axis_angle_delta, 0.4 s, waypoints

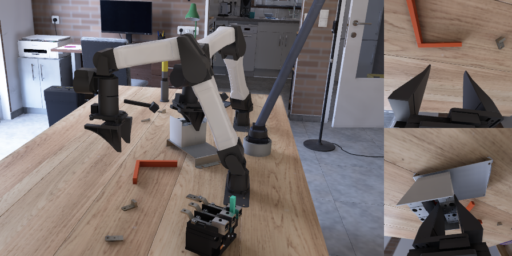R 218 45 854, 12 9 -99, -63 77 -1, 27. L 400 292 870, 1 3 -100, 3 100 3, 75. Camera 65 1336 1302, 12 -94 -33, -99 -14 3

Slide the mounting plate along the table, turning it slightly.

right position: 0.0 0.0 0.0; rotation: 0.95 0.27 0.16 0.1; gripper: 4.2
left position: 0.0 0.0 0.0
